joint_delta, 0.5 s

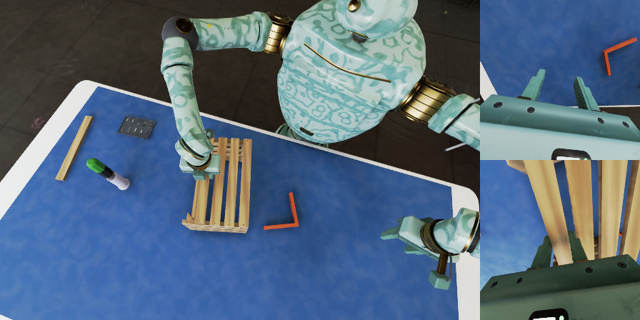R joints 122 33 -123 90 134 -84 42, 546 -208 198, -1 0 -100, -49 87 0, 30. L joints 131 67 -110 110 -114 115 4, 445 349 287, 0 0 -100, 0 -100 0, 53. Torso joints 282. Base. Camera 707 14 910, -35 -20 -92, -54 84 2

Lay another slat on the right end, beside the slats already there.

R497501500503494504500490 B500500500
